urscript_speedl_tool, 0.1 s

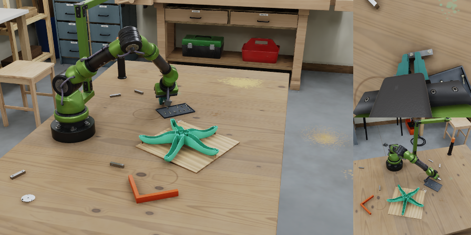R -65 789 1804, -16 80 58, 96 0 27, 13. Camera 809, 0 44 90, 100 1 0

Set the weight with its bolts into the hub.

speedl(in_tool([0.000, 0.000, 0.000, 0.00, 0.00, 0.00]), a=5)
rq_move(197)
